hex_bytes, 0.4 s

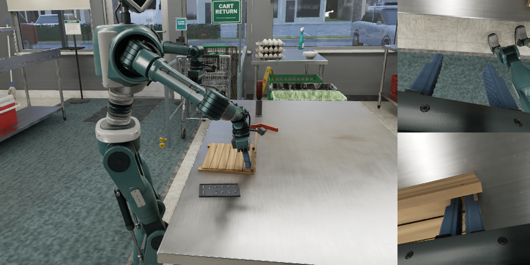R 185 593 1361, 20 98 -7, -17 -4 -98, 6. L -15 401 1858, 0 100 0, -31 -1 -95, 56. Base. Camera 631, -1 32 95, 100 2 0

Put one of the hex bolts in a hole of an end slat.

7C881580581297980BFF18008008008008008007D6800800800
